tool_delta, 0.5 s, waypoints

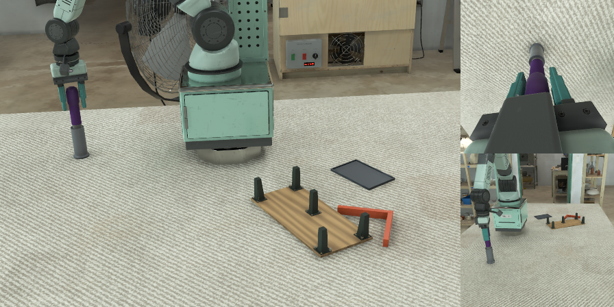R -483 675 1827, 0 100 0, 95 0 31, 44. Camera 840, -2 42 91, 100 4 0

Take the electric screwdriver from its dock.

R500500498500500500456
